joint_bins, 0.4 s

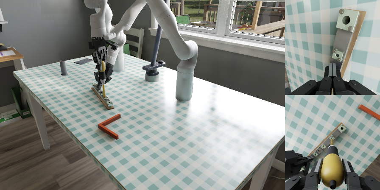R joints 30 41 -34 69 22 75 60, 440 78 986, 1 1 -100, 85 53 2, 36. L joints 84 44 29 113 28 15 -1, 396 -48 815, 50 0 -87, -87 0 -50, 0. Camera 981 1032 1339, -59 -68 -44, -76 65 -1

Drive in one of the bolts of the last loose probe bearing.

128 128 128 129 128 127 128 79 128 128 128 128 128 128 128 0
